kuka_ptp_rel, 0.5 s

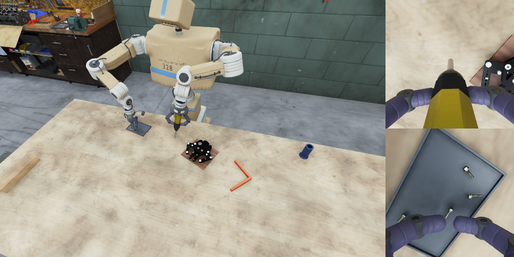R joints 84 32 -105 103 -72 -10 141, 360 -236 21, 1 0 -100, 94 33 1, 7, tips 0 -12 130, 0 11 130. L joints 110 16 -106 100 -63 13 101, 403 86 178, 6 -21 -98, -25 94 -22, 28, tips 0 23 130, 0 -21 130. Torso joints 476. Base. Camera 1049 408 916, -64 -23 -73, -29 96 -5

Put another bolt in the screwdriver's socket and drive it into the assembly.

R: PTP_REL {A1 0.03, A2 0.01, A3 0.01, A4 0.10, A5 -0.03, A6 -0.02, A7 0.08}
R: GRIP(6.8)
L: PTP_REL {A1 1.53, A2 -5.98, A3 -7.25, A4 -13.79, A5 -6.83, A6 7.51, A7 -11.25}
L: GRIP(12.9)
